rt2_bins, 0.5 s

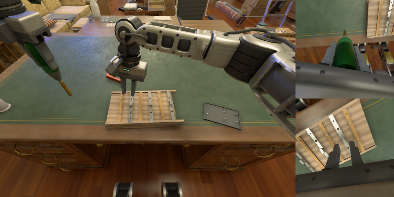R 434 72 126, -11 12 -99, 21 97 10, 23. L 417 286 262, 0 0 -100, -31 -95 0, 38. Base. Head 0 50. Camera 117 0 463, 64 0 -77, 0 -100 0

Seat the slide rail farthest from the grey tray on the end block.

0 130 128 118 106 109 173 201 128 128 128 128 128 128 255 128 128 128 128 128
